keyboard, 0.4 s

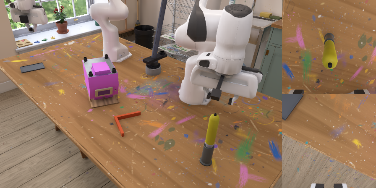R -584 407 1285, 0 100 -1, 96 -1 -29, 12. L 257 435 658, 0 100 1, -88 0 47, 60. Camera 735, 0 54 84, 100 0 0

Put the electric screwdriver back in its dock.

esc
